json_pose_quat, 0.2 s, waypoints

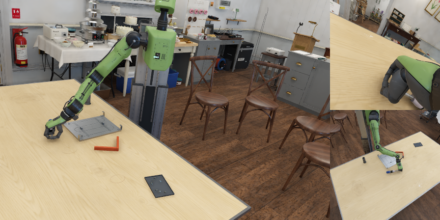R 436 -585 770, 12 -6 -99, 20 -98 9, 0, tips 18 40 106, 20 51 107, 6 44 65, -10 42 57. Base. Camera 1901 -328 1657, -89 21 -40, 16 98 15
{"arm": {"position": [0.436, -0.585, 0.770], "rotation": [0.038, 0.992, 0.104, 0.055], "gripper": 0.000, "thumb": [0.018, 0.040, 0.106], "index": [0.020, 0.051, 0.107], "middle": [0.006, 0.044, 0.065], "ring": [-0.010, 0.042, 0.057]}, "base": [0.000, 0.000, 0.000]}

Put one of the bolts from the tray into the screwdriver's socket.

{"arm": {"position": [0.436, -0.589, 0.770], "rotation": [0.035, 0.993, 0.104, 0.055], "thumb": [0.018, 0.043, 0.104], "index": [0.020, 0.049, 0.106], "ring": [-0.010, 0.042, 0.058]}}
